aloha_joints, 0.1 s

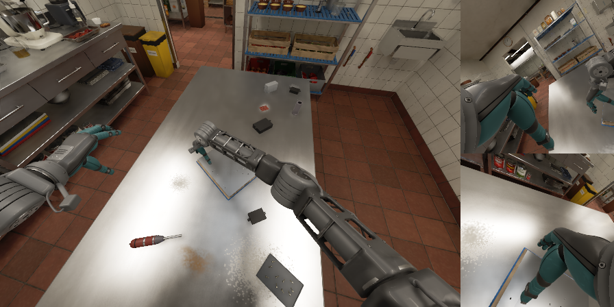R joints 64 3 -64 46 49 -65 16, 675 -7 840, -22 -10 -97, 89 39 -24, 96, tips 15 -12 123, 21 106 124, 4 106 126, -13 107 122. L joints 79 77 -74 125 50 -39 45, 569 240 1128, 47 -17 -87, -80 32 -50, 96, tips 15 12 123, 22 -106 124, 4 -106 125, -12 -107 122. Torso joints 347. Base. Head -16 56. Camera 228 -20 1499, 54 -16 -83, -28 -96 0
[1.373, 1.347, -1.285, 2.182, 0.869, -0.677, 0.779, 1.00, 0.015, 0.012, 0.123, 0.022, -0.106, 0.124, 0.004, -0.106, 0.125, -0.012, -0.107, 0.122, 1.109, 0.048, -1.115, 0.798, 0.848, -1.136, 0.271, 1.00, 0.015, -0.012, 0.123, 0.021, 0.106, 0.124, 0.004, 0.106, 0.126, -0.013, 0.107, 0.122, 0.347, 0.000, 0.000, 0.000, -0.283, 0.979]

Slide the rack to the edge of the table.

[1.373, 1.347, -1.285, 2.182, 0.869, -0.677, 0.779, 1.00, 0.015, 0.012, 0.123, 0.022, -0.105, 0.124, 0.004, -0.106, 0.125, -0.012, -0.107, 0.122, 1.102, 0.041, -1.117, 0.780, 0.845, -1.121, 0.265, 1.00, 0.015, -0.012, 0.123, 0.021, 0.106, 0.124, 0.004, 0.105, 0.126, -0.012, 0.106, 0.122, 0.347, 0.000, 0.000, 0.000, -0.283, 0.979]
